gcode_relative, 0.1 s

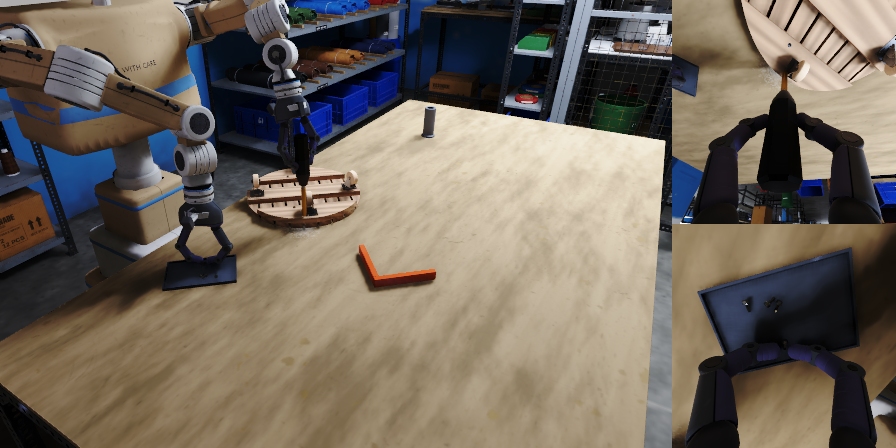R 444 -182 2, 8 -16 -98, -90 -43 0, 7, tips 0 -12 130, 0 12 130. L 533 70 172, 26 -10 -96, 23 97 -4, 26, tips 0 20 144, 0 -22 145. Base. Camera 1130 -748 606, -45 73 -51, 85 52 0

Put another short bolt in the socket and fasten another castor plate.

T1 G91 G1 X0.0 Y0.0 Z0.0 A0.0 B0.0 C0.0 S0.0
T1 M100 (thumb) 0.0 2.6 -0.1
T1 M100 (index) 0.0 -2.7 -0.1
T2 G91 G1 X0.0 Y0.0 Z0.0 A0.0 B0.0 C0.0 S11.1
